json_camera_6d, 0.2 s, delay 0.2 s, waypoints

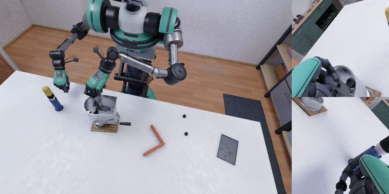R -503 -49 1018, -5 60 80, 13 80 -59, 6, tips 17 32 106, 18 61 108, 6 45 63, -10 43 56, -22 42 51. L -245 -21 786, -10 62 78, 67 -54 51, 18, tips 17 -24 107, 17 -70 108, 6 -44 74, -10 -40 66, -21 -39 60. Base. Camera 851, 5 -60 -80
{"right": {"position": [-0.503, -0.049, 1.018], "rotation": [0.991, -0.071, 0.116, 0.126, 0.796, -0.591], "gripper": 0.006, "thumb": [0.017, 0.032, 0.106], "index": [0.018, 0.061, 0.108], "middle": [0.006, 0.045, 0.063], "ring": [-0.010, 0.043, 0.056], "little": [-0.022, 0.042, 0.051]}, "left": {"position": [-0.245, -0.021, 0.786], "rotation": [-0.734, -0.572, 0.365, 0.672, -0.536, 0.511], "gripper": 0.018, "thumb": [0.017, -0.024, 0.107], "index": [0.017, -0.070, 0.108], "middle": [0.006, -0.044, 0.074], "ring": [-0.010, -0.040, 0.066], "little": [-0.021, -0.039, 0.060]}, "base": [0.000, 0.000, 0.000]}

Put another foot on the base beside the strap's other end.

{"right": {"position": [-0.476, -0.084, 0.932], "rotation": [0.991, -0.072, 0.115, 0.126, 0.797, -0.590], "gripper": 0.000, "thumb": [0.017, 0.036, 0.104], "index": [0.019, 0.054, 0.105], "middle": [0.006, 0.045, 0.063], "ring": [-0.010, 0.043, 0.056], "little": [-0.021, 0.041, 0.052]}, "left": {"position": [-0.147, -0.019, 0.791], "rotation": [-0.734, -0.573, 0.365, 0.672, -0.538, 0.508], "gripper": 0.019, "thumb": [0.016, -0.023, 0.106], "index": [0.017, -0.070, 0.107], "middle": [0.007, -0.044, 0.073], "ring": [-0.010, -0.040, 0.066], "little": [-0.021, -0.039, 0.060]}, "base": [0.000, 0.000, 0.000]}
